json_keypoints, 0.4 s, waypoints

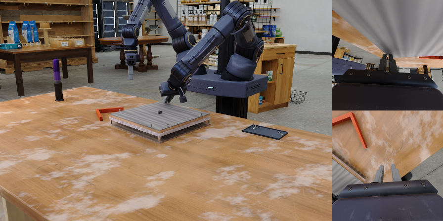R 444 -251 147, 3 0 -100, -64 -77 -2, 21. L 454 -1 70, -35 -63 -69, 87 -48 0, 6. Base. Camera 1568 932 431, -74 -62 -27, -64 76 0
{"right": {"points": [440.2, -250.4, 267.2, 457.4, -234.8, 147.6, 430.9, -266.6, 146.9]}, "left": {"points": [495.6, 74.8, 153.5, 465.3, -7.2, 70.2, 442.5, 5.4, 70.2]}, "base": [0.0, 0.0, 0.000]}

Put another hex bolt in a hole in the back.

{"right": {"points": [440.2, -250.2, 267.2, 457.4, -234.6, 147.7, 430.9, -266.5, 146.9]}, "left": {"points": [495.7, 74.6, 150.4, 462.8, -6.0, 67.2, 445.1, 3.8, 67.2]}}
